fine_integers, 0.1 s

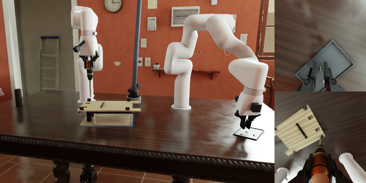R 344 -168 291, 1 1 -100, -28 -96 -1, 34. L 424 635 45, -17 -6 -98, -32 95 0, 17. Camera 1505 368 386, -96 -22 -19, -22 97 1
34446,-16788,29081,-30968,4414,-163,3396,42374,63500,4511,4876,-29269,430,1700

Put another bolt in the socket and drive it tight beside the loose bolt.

34449,-16786,29174,-30982,4407,-138,2378,42443,63620,3812,4876,-29290,418,923
